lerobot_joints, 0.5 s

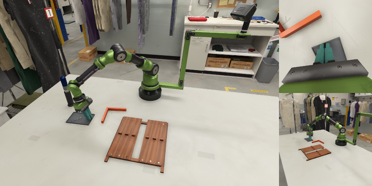R joints 29 51 -28 82 14 78 6, 349 -316 18, 4 25 -97, 99 -13 1, 6. Camera 987 174 691, -80 -21 -56, -24 97 -2
{"j1.pos": 29.3, "j2.pos": 50.7, "j3.pos": -28.0, "j4.pos": 82.4, "j5.pos": 13.6, "j6.pos": 78.0, "j7.pos": 6.4, "grip.pos": 6}

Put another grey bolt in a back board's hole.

{"j1.pos": 24.8, "j2.pos": 44.4, "j3.pos": -28.9, "j4.pos": 86.7, "j5.pos": 11.1, "j6.pos": 79.5, "j7.pos": 8.6, "grip.pos": 0}
